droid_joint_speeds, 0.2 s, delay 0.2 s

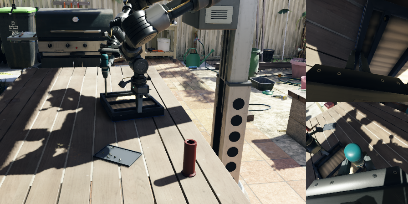R joints 74 35 -110 101 -12 -9 -107, 545 -54 203, 29 72 -63, 93 -37 0, 36. L joints 66 23 -112 102 -63 -28 1, 383 166 46, 0 0 -100, 25 -97 0, 13. Torso joints 864. Base. Camera 453 1439 543, -10 -93 -34, -99 10 2

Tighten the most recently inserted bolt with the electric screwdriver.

[0.00, -0.04, -0.03, -0.18, -0.01, 0.34, -0.17, 1.00, 0.00, 0.00, 0.00, 0.00, 0.00, 0.00, 0.00, 1.00, 0.000, 0.000, 0.000, 0.00]
